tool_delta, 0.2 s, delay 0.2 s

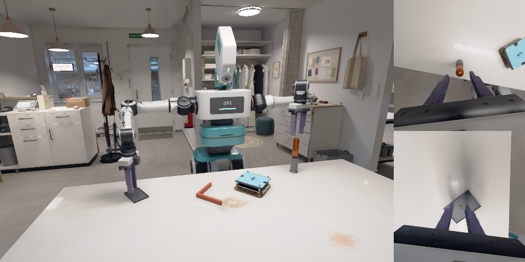R -317 489 895, 0 100 0, 10 0 100, 35. L 560 296 1138, 0 100 0, -86 0 -50, 64. Base. Camera 535, -1 24 97, 100 2 0

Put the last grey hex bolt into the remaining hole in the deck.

R499498500500500449500 L500500500500500500500 B500500500
